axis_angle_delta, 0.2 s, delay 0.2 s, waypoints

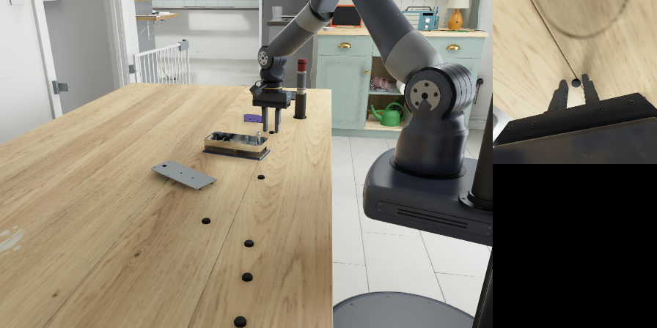R 544 -191 19, 0 0 -100, 99 11 0, 28. Base. Camera -5 991 429, 44 -81 -38, -88 -47 0

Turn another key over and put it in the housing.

position: 0.0 0.1 -0.5; rotation: -0.02 -0.29 -0.96 0.8
